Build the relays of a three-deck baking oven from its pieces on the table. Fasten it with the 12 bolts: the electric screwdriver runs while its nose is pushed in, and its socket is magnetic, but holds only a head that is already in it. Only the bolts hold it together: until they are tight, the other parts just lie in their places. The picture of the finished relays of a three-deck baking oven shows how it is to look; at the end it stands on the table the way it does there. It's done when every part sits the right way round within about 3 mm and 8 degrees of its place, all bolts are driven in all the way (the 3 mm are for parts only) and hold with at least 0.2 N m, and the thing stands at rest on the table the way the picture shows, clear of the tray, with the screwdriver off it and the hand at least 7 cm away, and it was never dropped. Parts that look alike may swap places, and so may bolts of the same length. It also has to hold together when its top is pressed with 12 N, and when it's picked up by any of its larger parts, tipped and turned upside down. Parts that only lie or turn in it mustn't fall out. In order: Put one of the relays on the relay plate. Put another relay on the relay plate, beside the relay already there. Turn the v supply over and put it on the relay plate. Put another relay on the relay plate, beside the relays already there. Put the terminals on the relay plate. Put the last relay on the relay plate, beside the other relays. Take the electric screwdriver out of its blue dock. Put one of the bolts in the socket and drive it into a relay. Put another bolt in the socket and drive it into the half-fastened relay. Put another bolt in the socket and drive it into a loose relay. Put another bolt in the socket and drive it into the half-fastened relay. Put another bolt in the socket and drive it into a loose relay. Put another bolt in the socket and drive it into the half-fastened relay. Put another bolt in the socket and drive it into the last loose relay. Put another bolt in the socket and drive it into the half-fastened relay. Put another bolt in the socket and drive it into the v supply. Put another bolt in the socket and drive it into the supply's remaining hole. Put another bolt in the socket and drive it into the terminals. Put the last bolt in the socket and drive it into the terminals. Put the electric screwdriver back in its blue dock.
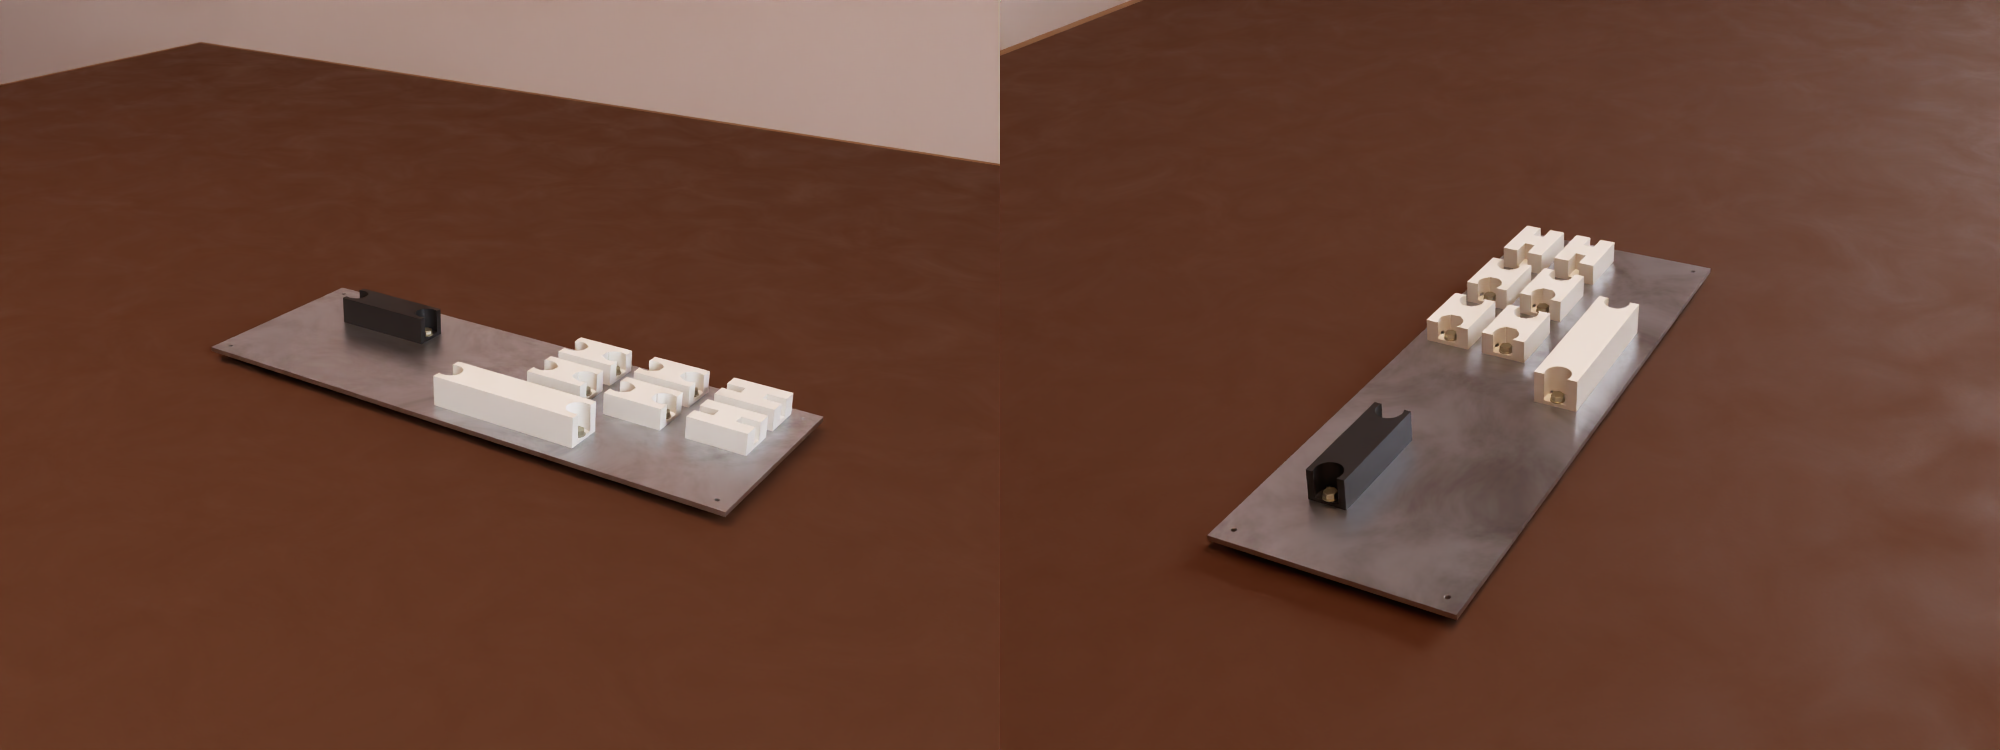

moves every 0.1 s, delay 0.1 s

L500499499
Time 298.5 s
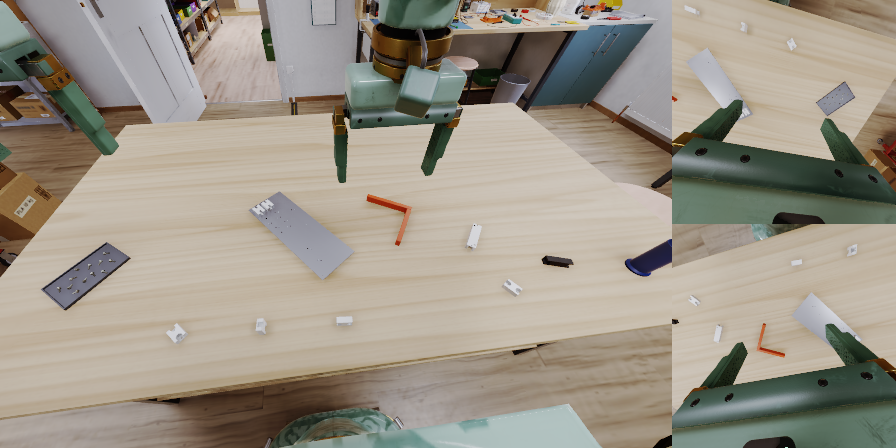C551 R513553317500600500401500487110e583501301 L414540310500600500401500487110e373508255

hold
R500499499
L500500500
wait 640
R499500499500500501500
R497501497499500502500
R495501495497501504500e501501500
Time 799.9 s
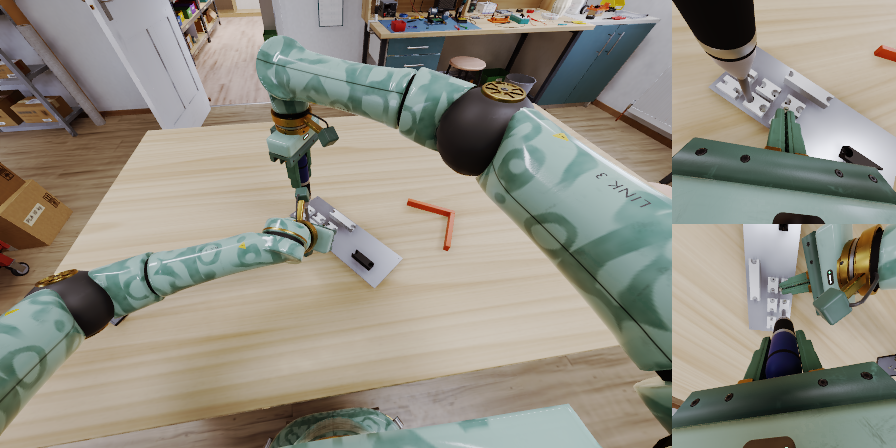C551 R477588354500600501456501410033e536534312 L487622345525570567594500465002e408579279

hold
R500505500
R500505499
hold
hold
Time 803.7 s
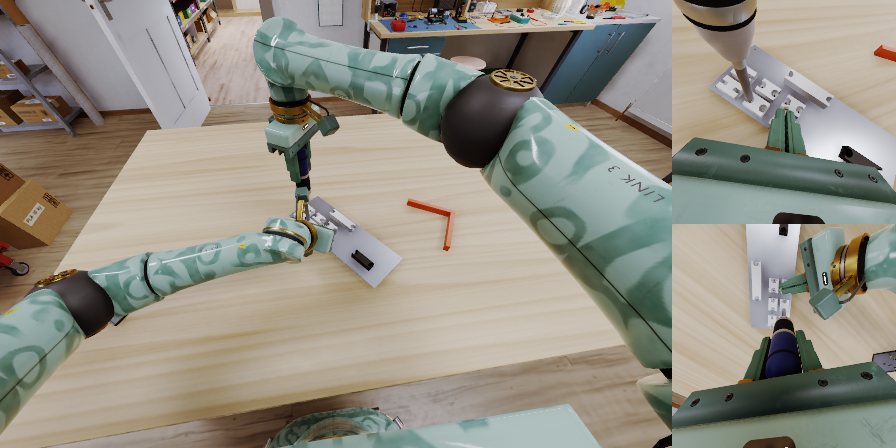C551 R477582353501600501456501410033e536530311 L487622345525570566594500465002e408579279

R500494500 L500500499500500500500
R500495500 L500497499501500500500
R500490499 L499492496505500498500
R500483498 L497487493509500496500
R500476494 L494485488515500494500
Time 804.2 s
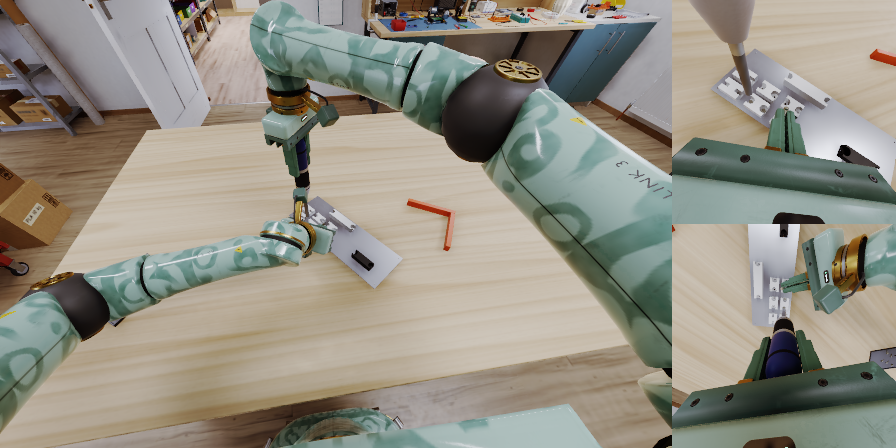C551 R477577353501600501456501410033e536528311 L487619344527565571594500465002e405580277

R500470490 L491485484521500492500
R502471483e510478499 L489486481524500490500
R504474477 L489486479525500490500
R506483472 L491489481521500492500
R507493471 L494493486515500494500
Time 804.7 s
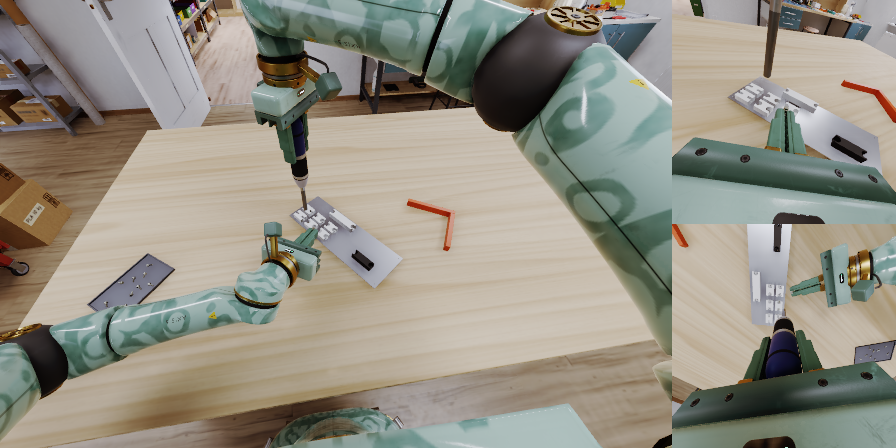C551 R478565345500600501456501410033e541520311 L482612336534532589594499465002e397588263

R505501475 L497496492509500496500
R503504480 L498499496505500498500
R501504487
R501503494 L499500499
R501501498
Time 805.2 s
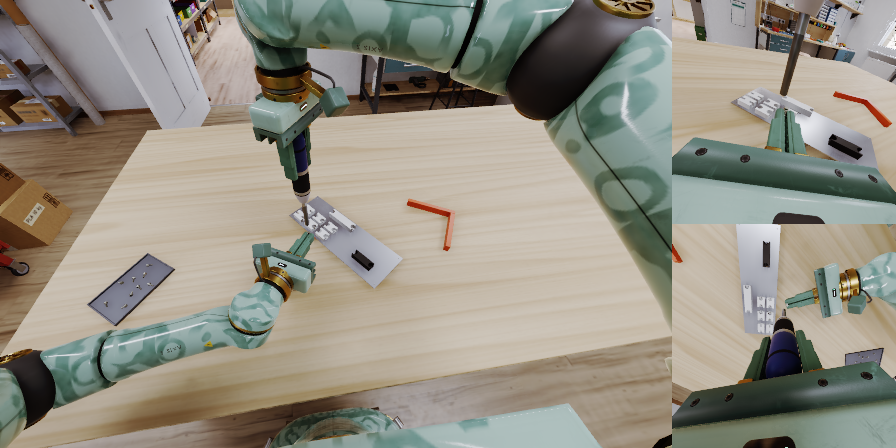C551 R479566335500600501456501410033e548517312 L480611333535519592594499465002e395591256

hold
hold
R500498499
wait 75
R500499498
R501499496
R501501494500499500500
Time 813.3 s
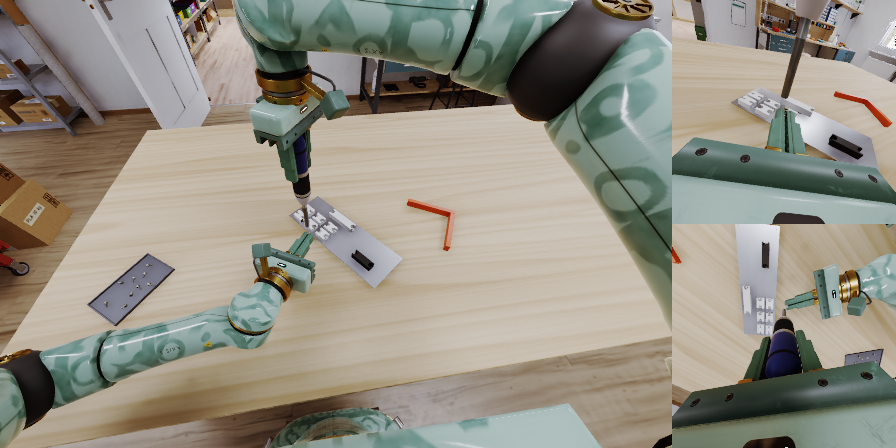C551 R480567334500600501456501410033e549518312 L480611333535519592594499465002e394591256

R501503493
R501504494500499500500
R501502497 L500499499
R500501499
hold
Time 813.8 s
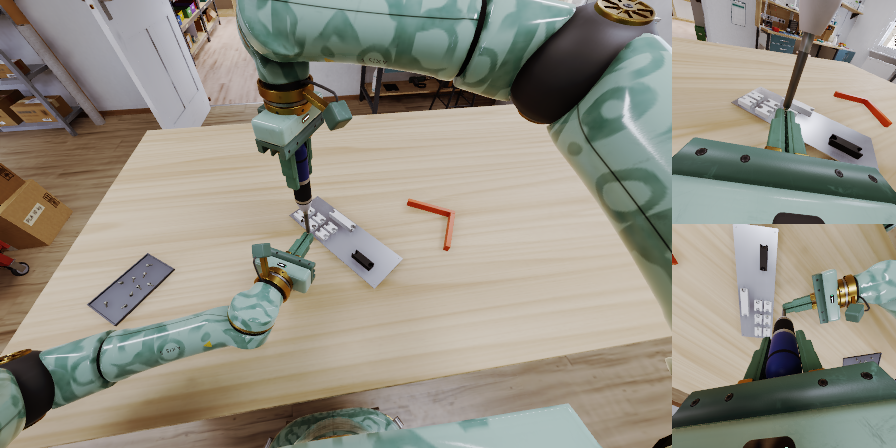C551 R480569332500600501457501410033e550518312 L480611332535519592594499465002e394591256

R499500499500501500500
R500500499500504500500
R500500499500509500500
R501499499500513500500
R501499499500516500500
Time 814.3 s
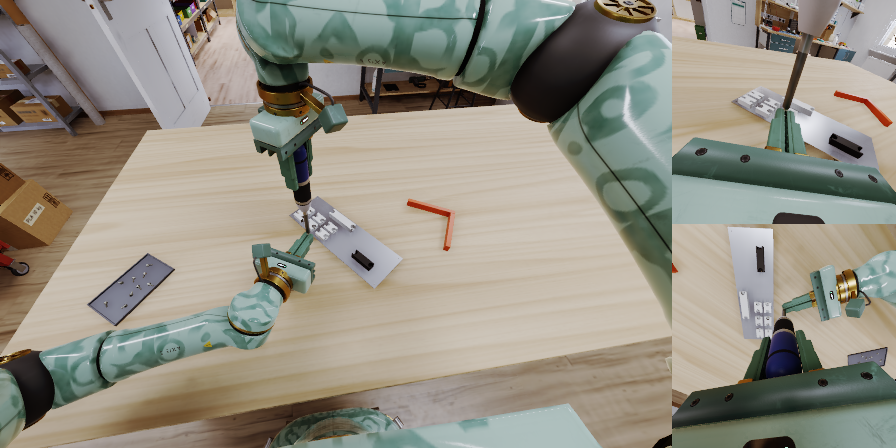C551 R480569332500600501447501415033e550517312 L480611332535520592594499465002e394591256

R501499499500518500500
R500500499500518500500
R500499499500517500500
R500499499500514500500
R500498499500510500500
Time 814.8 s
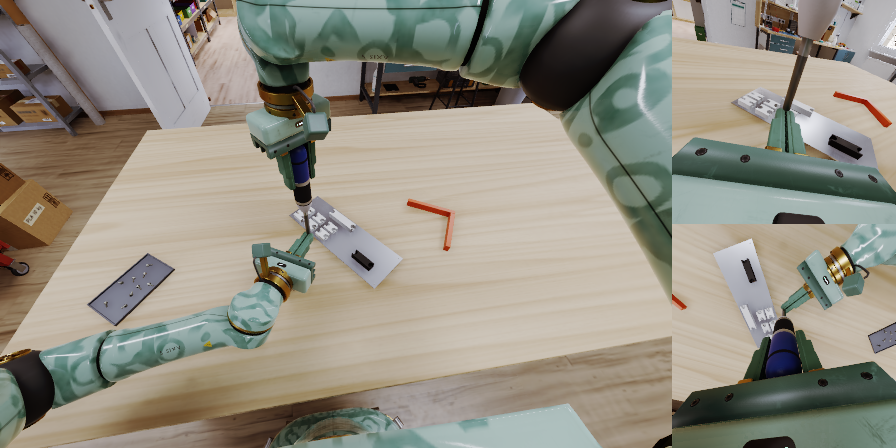C551 R480569332500600500423500436033e549514311 L480611332535519592594499465001e394591256

R500498499500506500500
hold
R500497500
hold
hold
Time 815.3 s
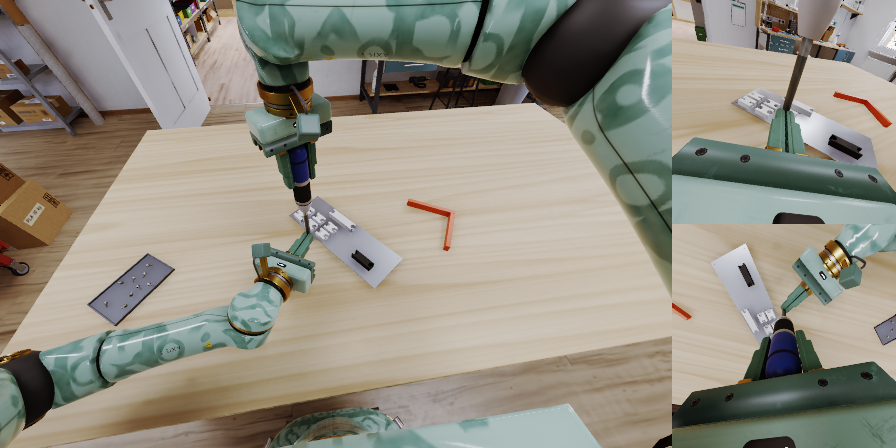C551 R480569332500600500420500440033e549514311 L480611333535519592594499465002e394591256

R500498499
hold
hold
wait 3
L501500500500500501514
L501500500500500501511
